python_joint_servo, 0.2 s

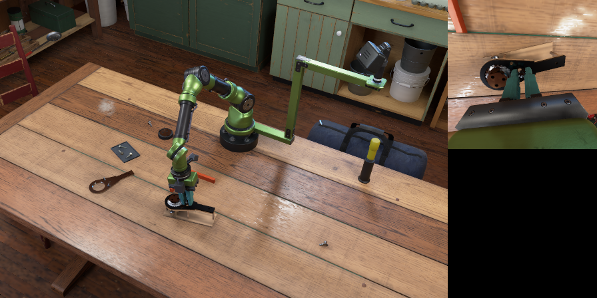R joints 23 45 39 82 -42 74 -17, 489 46 86, -4 14 -99, -23 96 14, 15. Camera 1486 705 1348, -67 -35 -65, -49 87 3
arm.servo_j([0.398, 0.792, 0.681, 1.427, -0.730, 1.296, -0.294])
arm.gripper.move(0.015)

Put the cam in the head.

arm.servo_j([0.401, 0.802, 0.678, 1.440, -0.729, 1.270, -0.293])
arm.gripper.move(0.012)
